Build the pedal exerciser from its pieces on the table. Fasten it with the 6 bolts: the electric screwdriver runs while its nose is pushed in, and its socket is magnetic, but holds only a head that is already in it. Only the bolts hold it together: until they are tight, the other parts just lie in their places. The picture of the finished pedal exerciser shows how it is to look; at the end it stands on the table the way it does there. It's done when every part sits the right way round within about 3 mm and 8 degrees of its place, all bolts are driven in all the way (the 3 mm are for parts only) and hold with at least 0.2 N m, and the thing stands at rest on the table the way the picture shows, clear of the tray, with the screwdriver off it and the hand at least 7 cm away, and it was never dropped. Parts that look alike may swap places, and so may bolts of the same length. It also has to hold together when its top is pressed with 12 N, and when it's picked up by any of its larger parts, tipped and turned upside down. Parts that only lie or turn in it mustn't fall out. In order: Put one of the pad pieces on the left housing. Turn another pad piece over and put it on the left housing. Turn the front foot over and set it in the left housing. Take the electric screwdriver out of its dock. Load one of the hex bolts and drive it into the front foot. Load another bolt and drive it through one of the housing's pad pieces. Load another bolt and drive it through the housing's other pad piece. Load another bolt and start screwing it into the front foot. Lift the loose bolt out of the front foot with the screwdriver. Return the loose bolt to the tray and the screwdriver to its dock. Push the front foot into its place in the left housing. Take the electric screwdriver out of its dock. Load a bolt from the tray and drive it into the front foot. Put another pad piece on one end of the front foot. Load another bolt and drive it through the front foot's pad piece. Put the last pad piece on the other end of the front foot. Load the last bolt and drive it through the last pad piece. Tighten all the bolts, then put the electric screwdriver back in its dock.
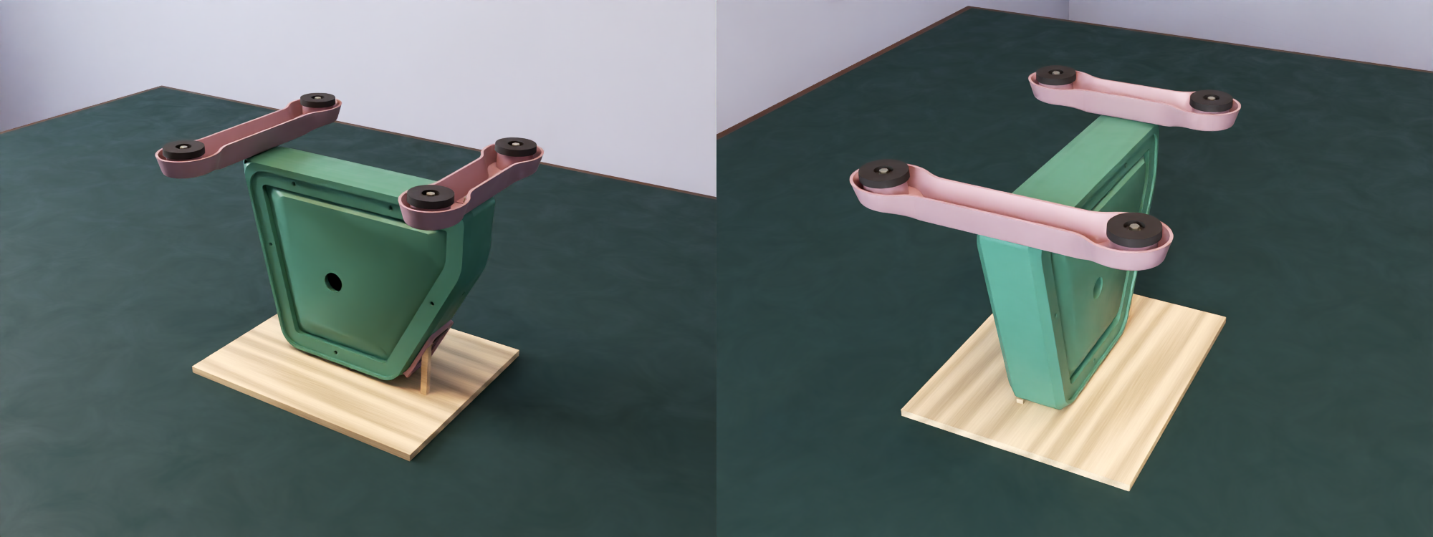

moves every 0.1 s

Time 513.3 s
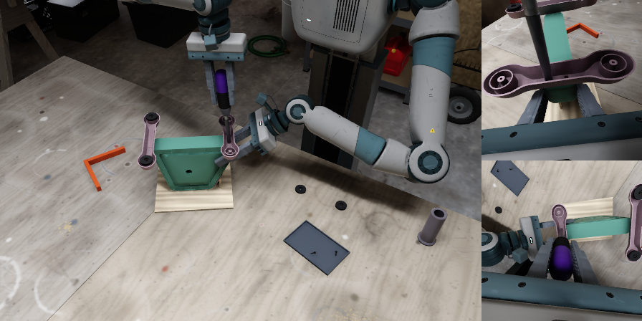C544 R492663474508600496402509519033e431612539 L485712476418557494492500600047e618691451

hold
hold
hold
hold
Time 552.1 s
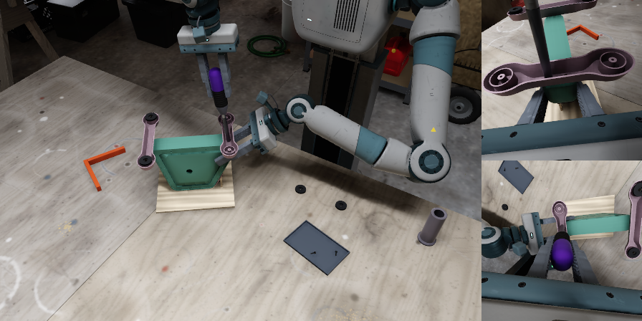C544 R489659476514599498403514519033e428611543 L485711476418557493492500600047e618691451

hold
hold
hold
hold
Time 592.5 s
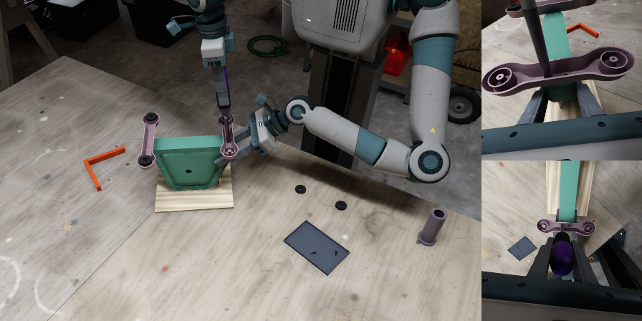C544 R492662475513599496502504600033e429603543 L485712476418557494492500600047e618691451

hold
hold
hold
hold
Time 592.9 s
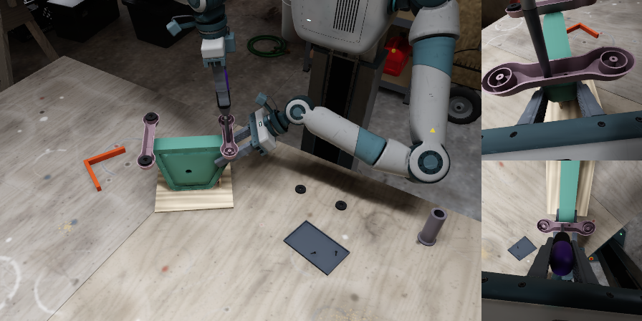C544 R492662475513599496502504600033e429603543 L485712476418557494492500600047e618691451

hold
R500502501
R500501501
R500501501
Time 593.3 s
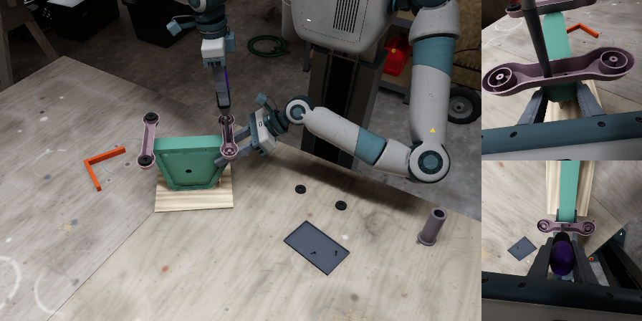C544 R492662475512599496502504600033e430603542 L485712476418557494492500600047e618691451

hold
hold
hold
hold
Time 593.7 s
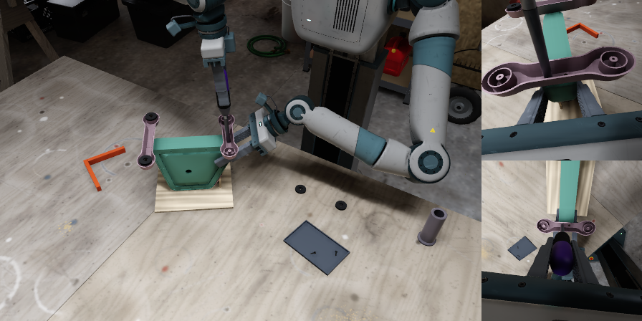C544 R492662475513599496502504600032e429603543 L485712476418557494493500600047e618691451

hold
hold
L501499501500500500514
R500502501 L501499501500500500509
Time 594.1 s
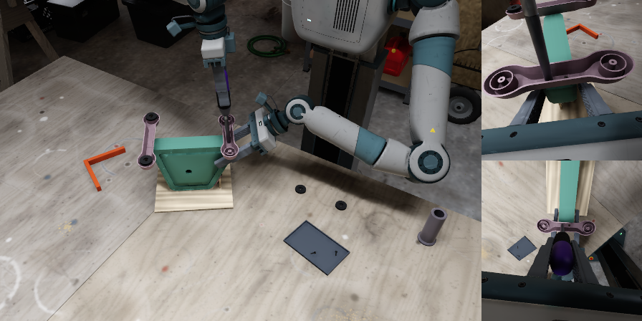C544 R493662475513599496502504600033e429603543 L485711476418557494493500600061e618691451

R499502500
R499502501
R499503501
hold
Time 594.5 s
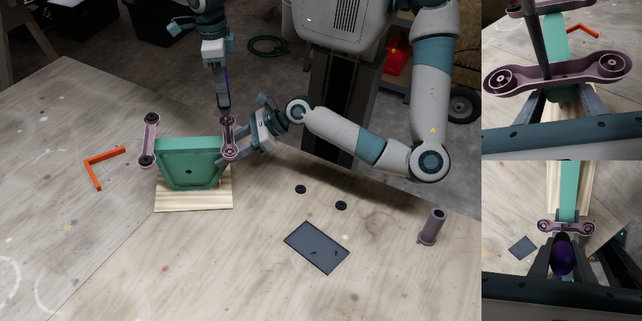C544 R492662475513599495502505600033e429604543 L485712476418557494492500600056e618691451

L501500501500500500460
L501499501500500500460
L500499502500500500490
L500499502500500500490
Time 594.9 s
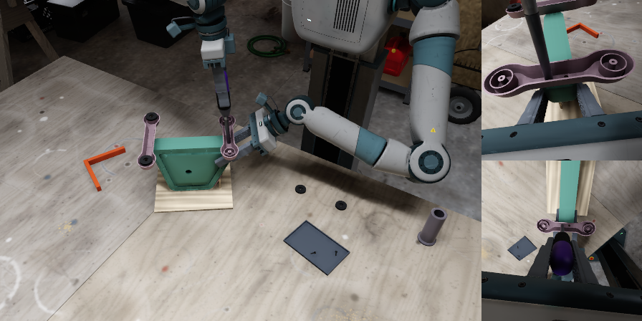C544 R492663475513599496502504600032e429604543 L485712476418557494492500600047e618691451

L500499501500500500490
hold
hold
hold
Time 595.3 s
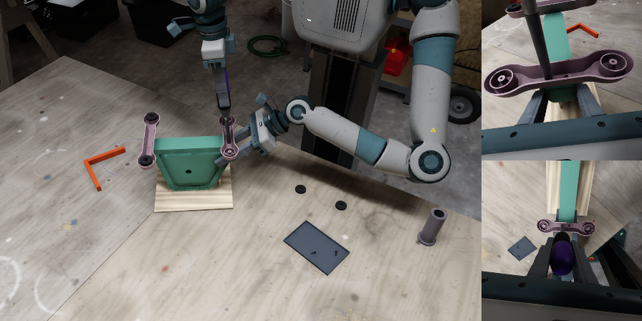C544 R492663475513599496502504600033e429604543 L485712476418557494493500600047e618691451

R499502501
hold
hold
hold
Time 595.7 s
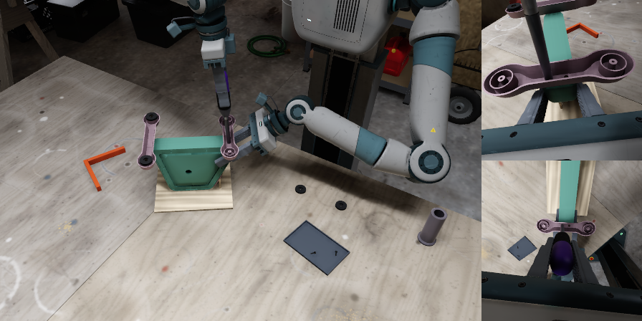C544 R492663475513599496502504600033e429604543 L485712476418557494493500600047e618691451

R499501501
hold
hold
hold
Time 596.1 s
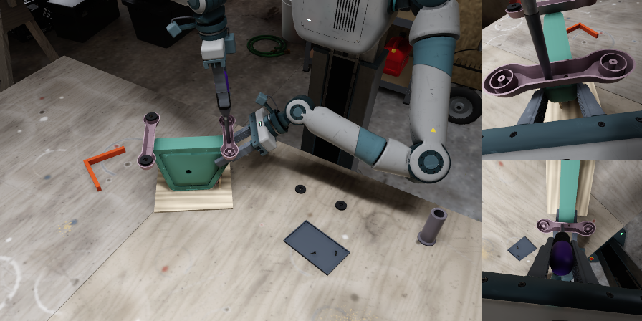C544 R492662475513599496502504600033e429604543 L485712476418557494493500600047e618691451

hold
hold
hold
hold
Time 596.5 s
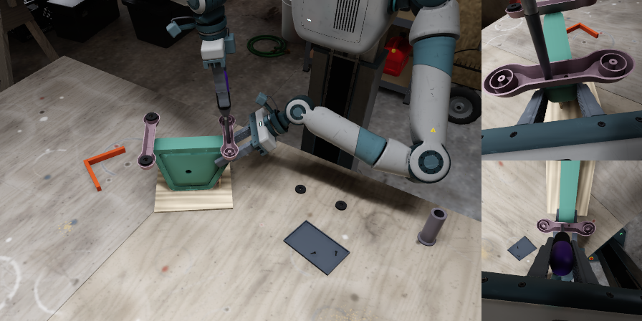C544 R492662475513599496502504600033e429604543 L485712476418557494493500600047e618691451

R500503501
R499502501
R499502501
R499501501
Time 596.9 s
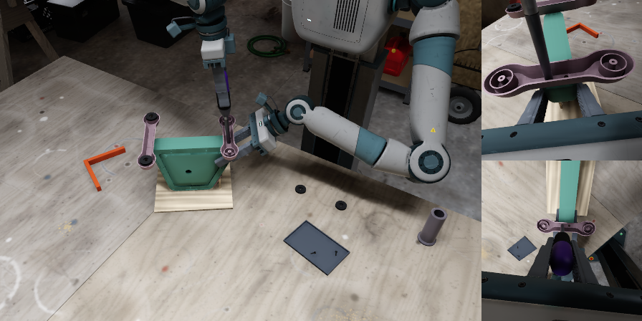C544 R492663475513599496502504600033e429604543 L485712476418557494493500600047e618691451

hold
hold
hold
hold
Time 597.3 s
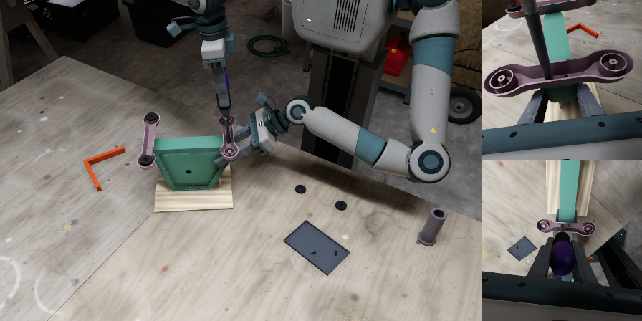C544 R492662475513599496502504600032e429604542 L485712476418557494493500600047e618691451

hold
R499503501
R500505501
R500504501
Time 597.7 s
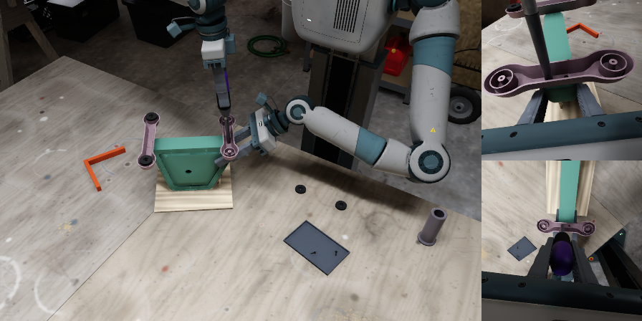C544 R492663475513599496502504600032e429604542 L485712476418557494493500600047e618691451

R500504501
hold
R500504501
R500505501
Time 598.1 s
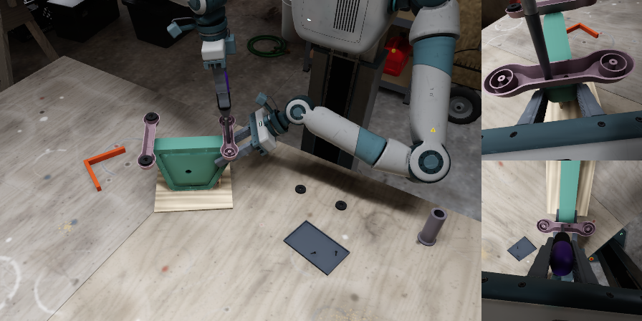C544 R492663475513599496502504600032e429604542 L485712476418557494493500600047e618691451

hold
hold
hold
hold
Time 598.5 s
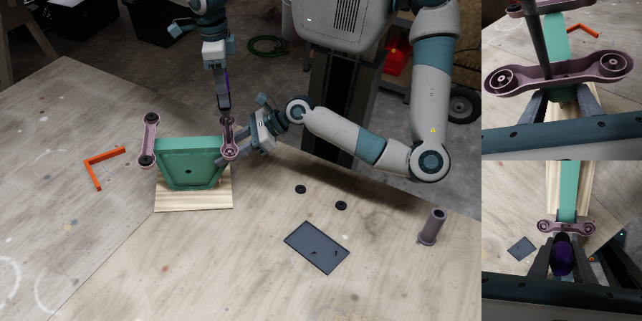C544 R493663475513599496502504600032e429604542 L485712476418557494493500600047e618691451

R499505501
hold
hold
R500505501
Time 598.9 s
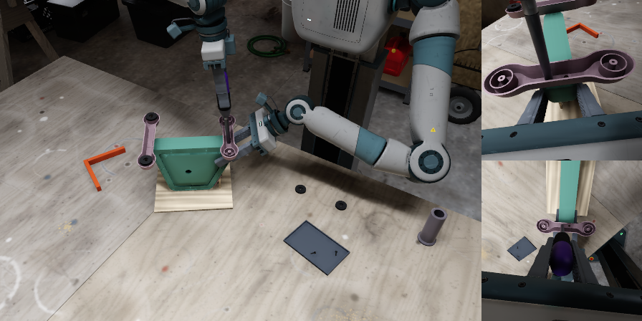C544 R492663475513599496502504600033e429604542 L485712476418557494493500600047e618691451

hold
hold
hold
Re500528493
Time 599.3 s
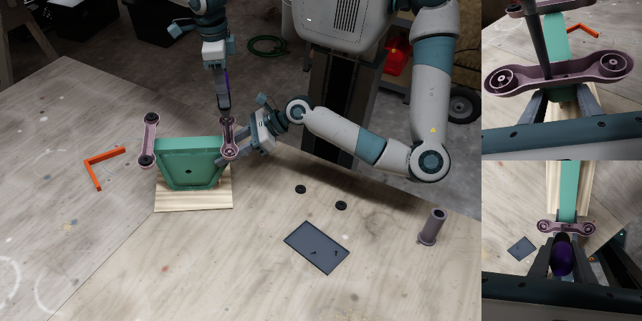C544 R493663475513599496502504600033e429604542 L485712476418557494493500600047e618691451

hold
hold
L501499501
hold
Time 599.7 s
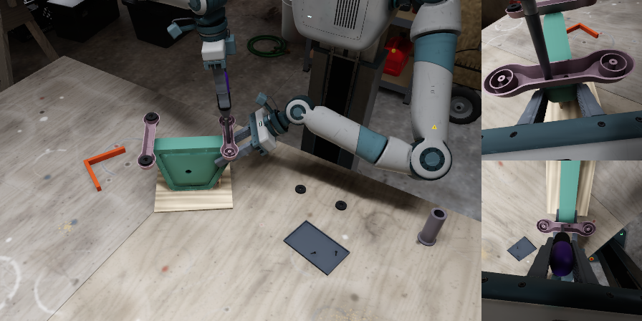C544 R493663475513599496502504600032e429610541 L485712476418557494493500600047e618689451

hold
hold
hold
hold
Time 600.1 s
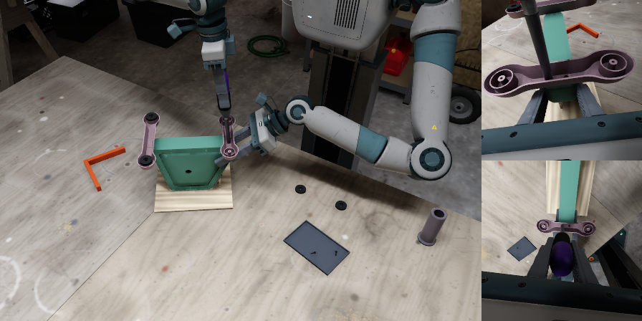C544 R492663475513599496502504600033e429611541 L485712476418557494493500600047e618689451

hold
hold
hold
hold
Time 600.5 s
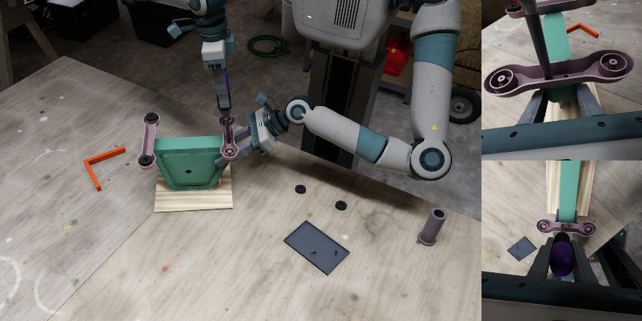C544 R492663475513599496502504600033e429611541 L485712476418557494493500600047e618689451

hold
R500503501
R500501501
R500499501
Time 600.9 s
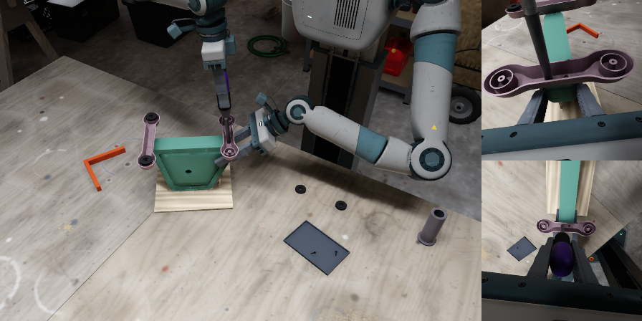C544 R492663475513599496502504600033e429611541 L485712476418557494493500600047e618689451

R500497501
R500497501
hold
R500499501
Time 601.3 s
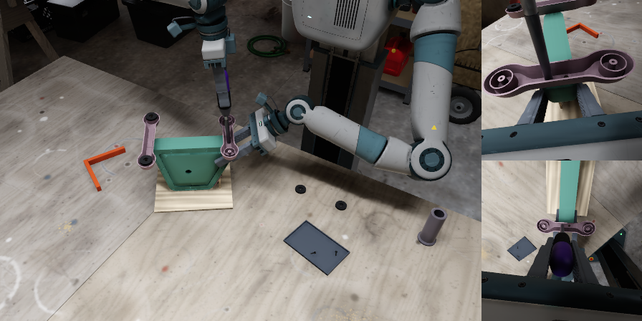C544 R492663475513599496502504600033e429610541 L485712476418557494492500600047e618689452

hold
hold
hold
hold
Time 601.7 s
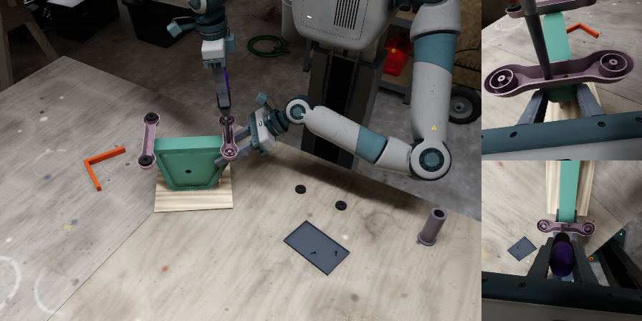C544 R492663475513599496502504600032e429610541 L485712476418557494492500600047e618690452

hold
hold
hold
hold
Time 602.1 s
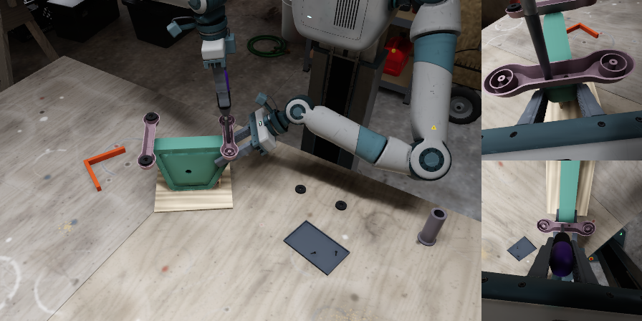C544 R492663475513599496502504600033e429610541 L485712476418557494492500600047e618690452

hold
hold
hold
hold
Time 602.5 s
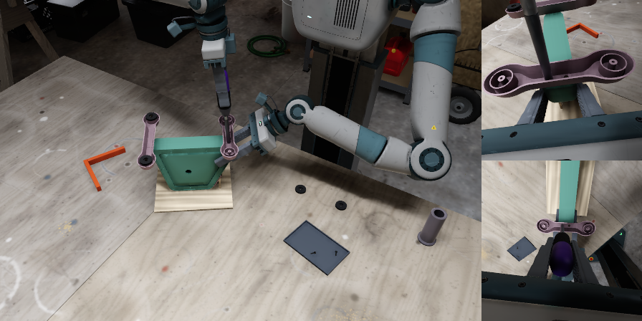C544 R492662475512599496502504600033e429610541 L485712476418557494492500600047e618690452

hold
hold
hold
hold
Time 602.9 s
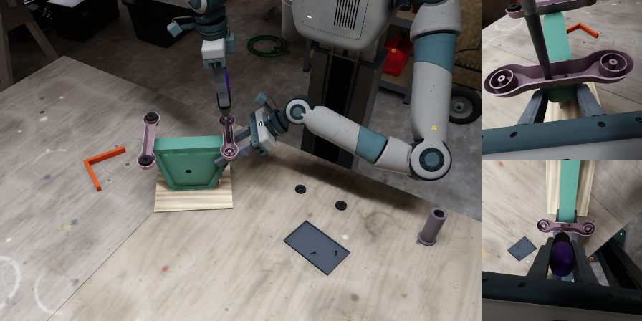C544 R492662475512599496502504600033e429610541 L485712476418557494492500600047e618689452

hold
hold
hold
hold
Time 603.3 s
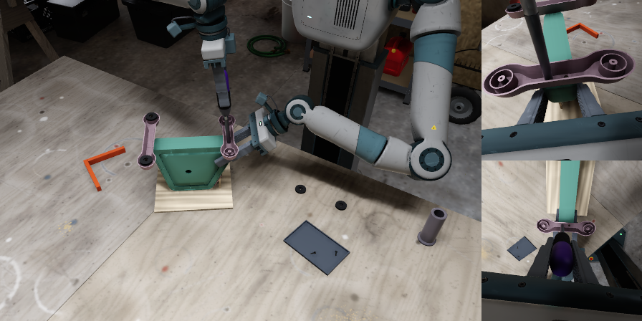C544 R492662475513599496502504600033e429610541 L485712476418557494492500600047e618690452

hold
hold
hold
hold
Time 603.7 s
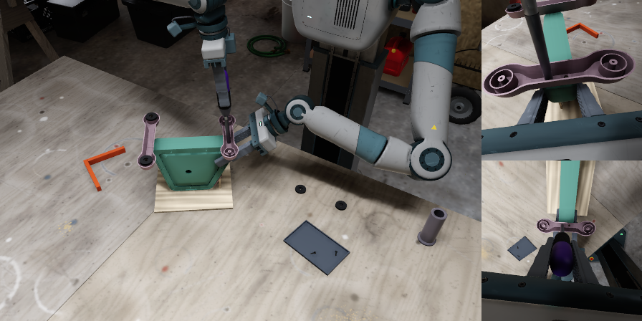C544 R493662475513599496502504600033e429610541 L485712476418557494492500600046e618689452

hold
hold
hold
hold
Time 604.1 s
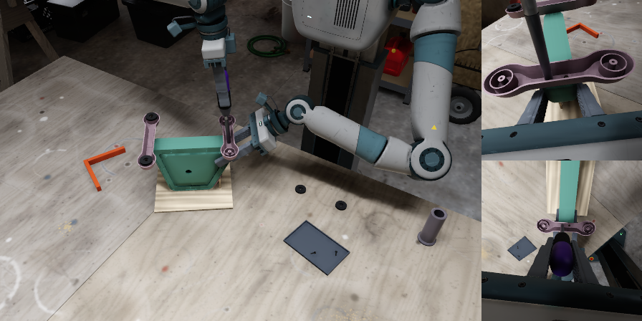C544 R493662475513599496502504600033e429610541 L485712476418557494492500600047e618690452

hold
hold
hold
hold
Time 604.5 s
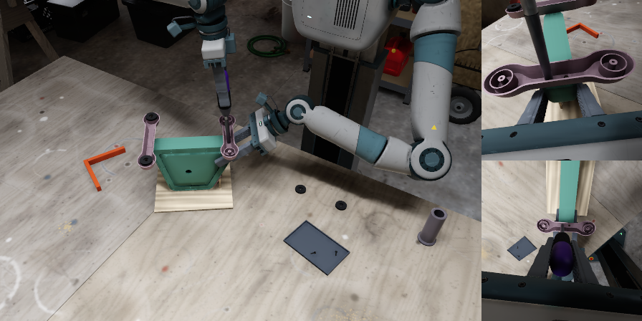C544 R493662475513599496502504600033e429610541 L485712476418557494492500600047e618690452

hold
hold
hold
hold
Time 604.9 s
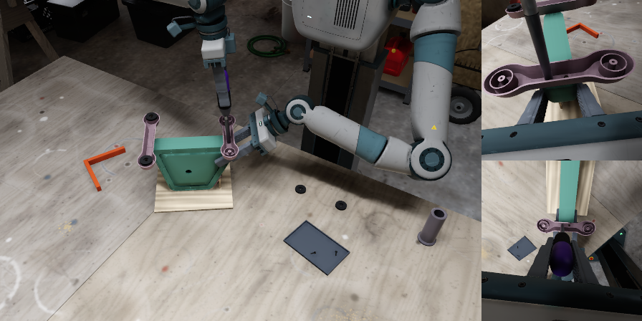C544 R493662475513599496502504600033e429610541 L485712476418557494492500600047e618690452

hold
hold
hold
hold
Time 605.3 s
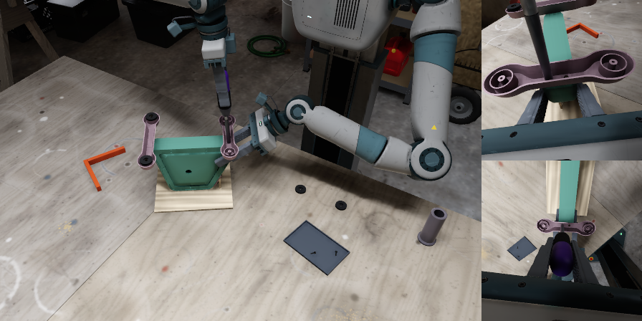C544 R493662475513599496502504600032e429610541 L485712476418557494492500600047e618690452

hold
hold
hold
hold
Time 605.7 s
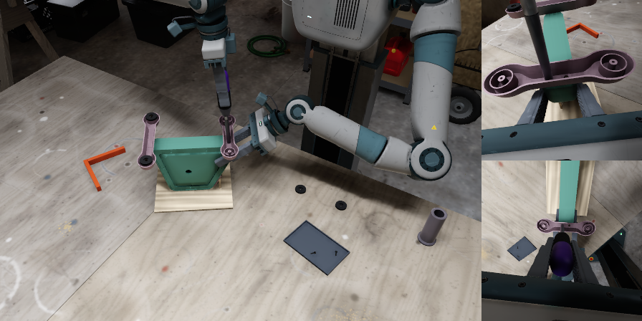C544 R493662475512599496502504600033e429610541 L485712476418557494492500600047e618690452

R500501501
R500500501
hold
hold
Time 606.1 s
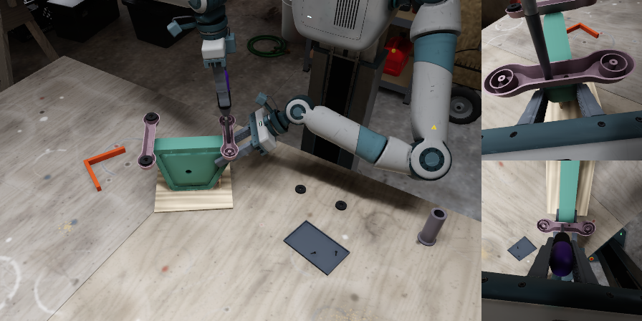C544 R493662475513599496502504600033e429610541 L485712476418557494492500600047e618690452

R500500500
hold
hold
hold
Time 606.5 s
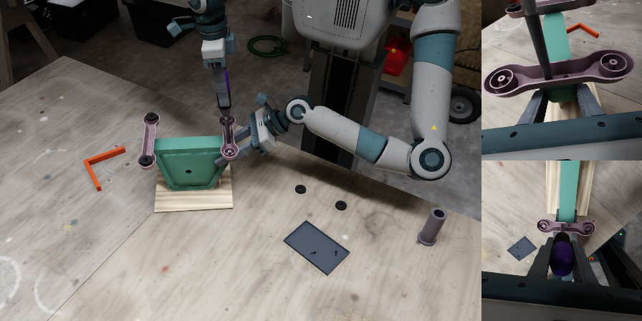C544 R492662475513599496502504600032e429610541 L485712476418557494492500600047e618690452

hold
hold
hold
hold
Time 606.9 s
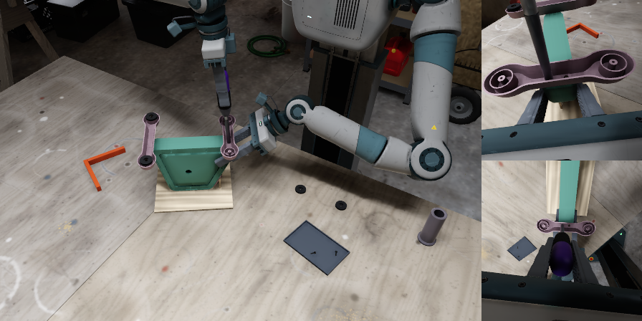C544 R492662475513599496502504600033e429610541 L485712476418557494492500600047e618690452

hold
R500501501
R500500501
hold
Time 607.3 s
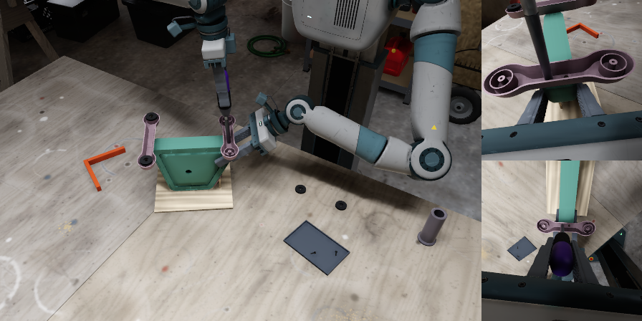C544 R492662475513599496502504600033e429610541 L485712476418557494492500600047e618690452

hold
hold
hold
hold
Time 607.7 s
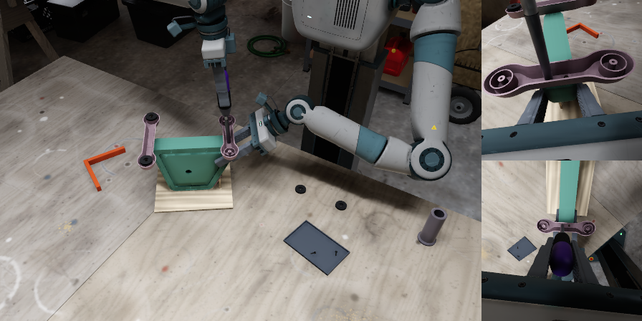C544 R492662475513599496502504600033e429610541 L485712476418557494492500600047e618690452

hold
hold
hold
hold
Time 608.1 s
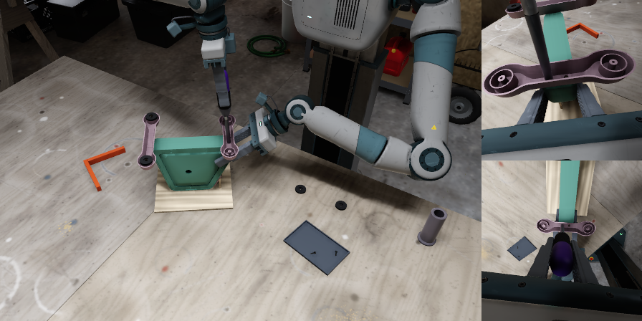C544 R492662475513599496502504600033e429610541 L485712476418557494492500600047e618690452

hold
hold
hold
hold
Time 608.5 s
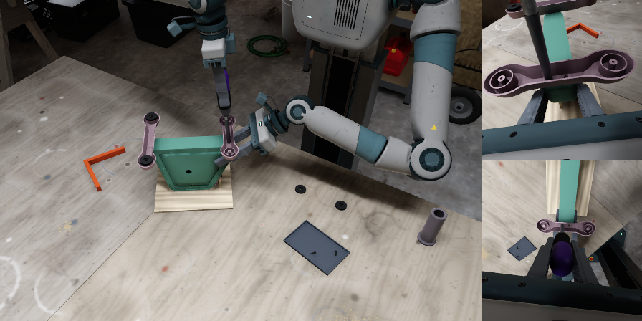C544 R492662475512599496502504600033e429610541 L485712476418557494492500600047e618690452

hold
hold
hold
hold
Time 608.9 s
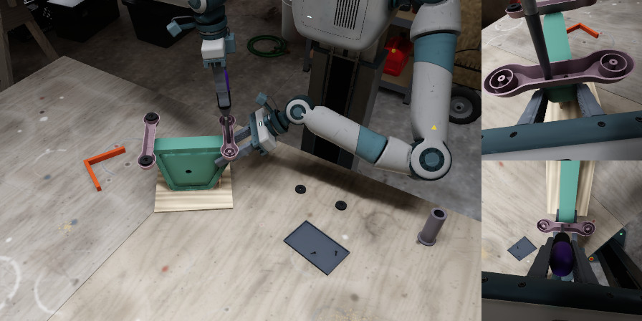C544 R492662475513599496502504600033e429610541 L485712476418557494492500600047e618690452

hold
hold
hold
hold
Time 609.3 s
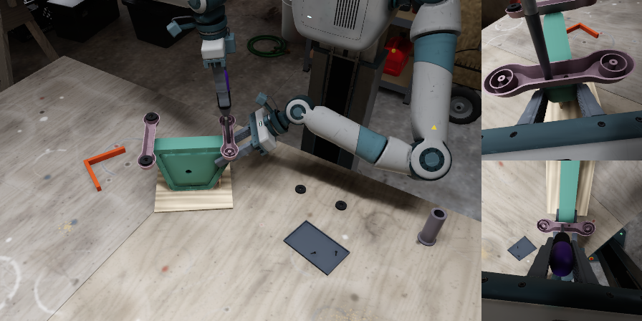C544 R492662475513599496502504600033e429610541 L485712476418557494492500600047e618690452

hold
hold
hold
hold
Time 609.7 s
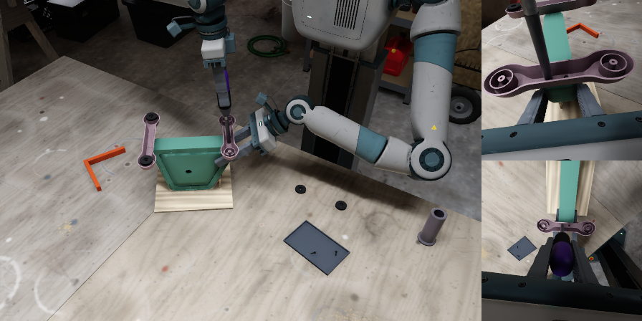C544 R492662475513599496502504600033e429610541 L485712476418557494492500600047e618690452

hold
hold
hold
R500501500
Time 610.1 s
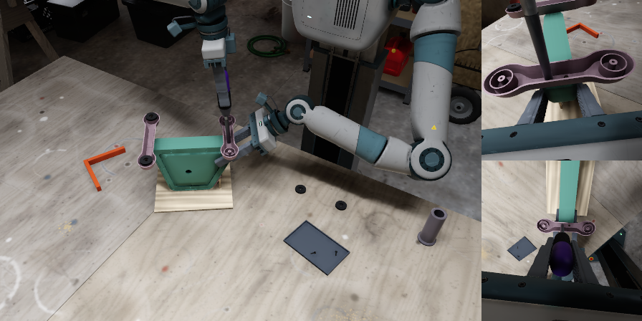C544 R493662475513599496502504600033e429610541 L485712476418557494492500600047e618690452

R500500500
hold
hold
hold
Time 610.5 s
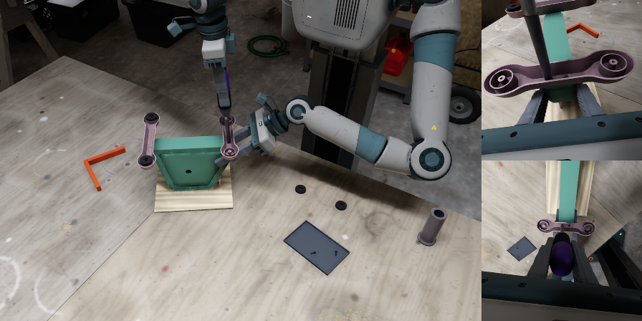C544 R493662475512599496502504600033e429610541 L485712476418557494492500600047e618690452

hold
hold
hold
hold
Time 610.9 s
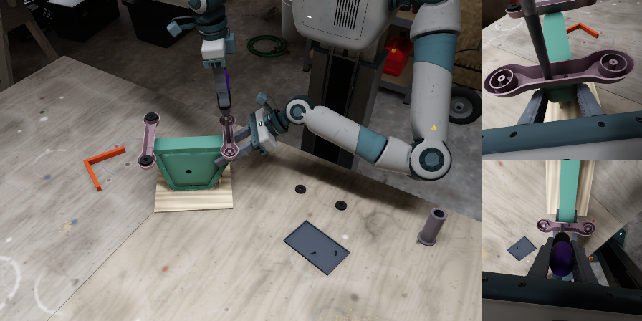C544 R492662475513599496502503600032e429610541 L485712476418557494492500600047e618690452

hold
hold
hold
hold
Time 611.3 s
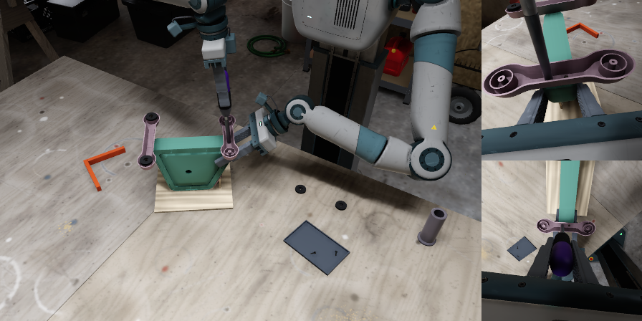C544 R493662475513599496502503600033e429610541 L485712476418557494492500600047e618689452

hold
R500500501
hold
hold
